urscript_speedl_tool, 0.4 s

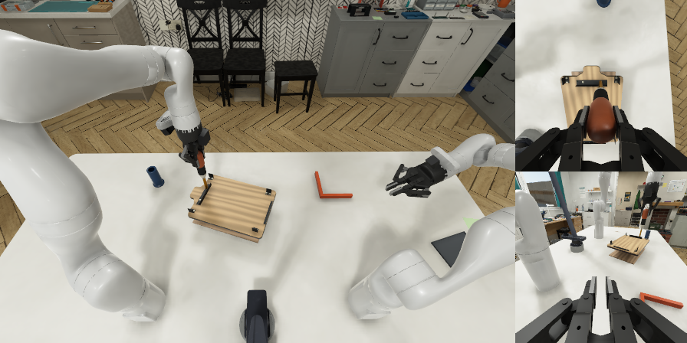R 442 613 432, -92 23 -32, -33 0 94, 13. L -195 562 520, 1 100 0, 31 -1 95, 34. Camera 1581, 0 77 63, 100 0 0

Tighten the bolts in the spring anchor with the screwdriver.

speedl(in_tool([0.000, 0.000, 0.000, 0.00, 0.00, 0.00]), a=5) # right
rq_move(216) # right
speedl(in_tool([-0.002, 0.000, -0.018, 0.00, 0.00, 0.00]), a=5) # left
rq_move(255) # left
